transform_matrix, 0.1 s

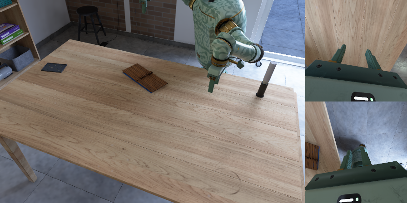R 490 -320 267, 0 0 -100, -45 -89 0, 27. L 400 643 288, 0 -1 -100, 72 69 -1, 60. Base. Camera 880 1361 948, -19 -71 -68, -97 26 1
right matrix: 0.894 -0.448 0.005 0.490 -0.448 -0.894 -0.002 -0.320 0.005 -0.001 -1.000 0.267; gripper: 0.027
left matrix: -0.689 0.725 -0.001 0.400 0.725 0.689 -0.007 0.643 -0.004 -0.005 -1.000 0.288; gripper: 0.060
base: 0.000 0.000 0.000

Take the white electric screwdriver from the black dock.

right matrix: 0.895 -0.447 0.006 0.490 -0.447 -0.895 0.001 -0.320 0.005 -0.004 -1.000 0.267
base: 0.015 -0.034 0.107
